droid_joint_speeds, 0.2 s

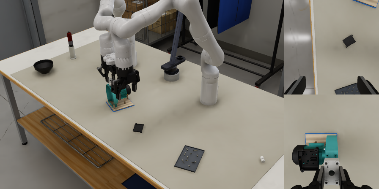R joints 30 32 -10 87 6 61 31, 458 -37 185, 0 0 -100, 95 -31 0, 24. L joints 2 34 -11 64 6 82 79, 599 260 282, 0 0 -100, -100 1 0, 85. Camera 1416 1238 1095, -57 -61 -54, -71 70 -4

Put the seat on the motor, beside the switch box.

[-0.01, 0.03, 0.00, 0.01, -0.01, -0.02, 0.01, 0.84, 0.00, 0.00, 0.00, 0.00, 0.00, 0.00, 0.00, 0.00]
